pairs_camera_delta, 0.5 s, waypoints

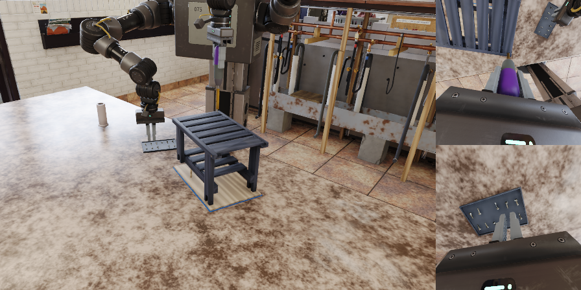R -274 -30 1358, -3 90 44, -97 8 -22, 9. L 3 -282 1131, -4 90 44, -42 -42 81, 33. Base. Camera 624, 3 -90 -44

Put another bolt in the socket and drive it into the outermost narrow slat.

R: position x=+0 y=+0 z=+0 grip=+1 | L: position x=+0 y=+4 z=+2 rotation rx=+0.0 ry=+0.0 rz=+0.0 grip=-33 | base forward=+0 left=+0 turn_left=+0.0
